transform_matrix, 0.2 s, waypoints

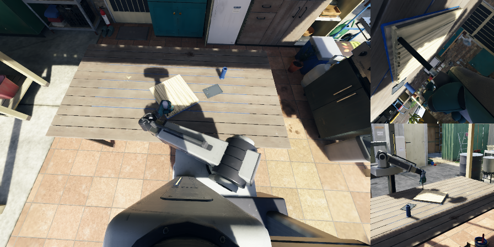R 423 256 140, 26 -96 -8, 95 27 -18, 0, tips 35 65 101, 18 32 74, 5 29 74, -8 26 68, -20 27 69. Base. Camera 8 174 884, 36 1 -93, 3 -100 0
matrix: -0.194 0.946 0.258 0.423 0.029 0.269 -0.963 0.256 -0.981 -0.179 -0.080 0.140; gripper: 0.000; thumb: 0.035 0.065 0.101; index: 0.018 0.032 0.074; middle: 0.005 0.029 0.074; ring: -0.008 0.026 0.068; little: -0.020 0.027 0.069
base: 0.000 0.000 0.000

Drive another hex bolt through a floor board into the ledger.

matrix: -0.189 0.946 0.262 0.423 0.011 0.269 -0.963 0.256 -0.982 -0.179 -0.061 0.139; thumb: 0.034 0.066 0.100; index: 0.020 0.032 0.074; ring: -0.008 0.028 0.056; little: -0.018 0.027 0.048
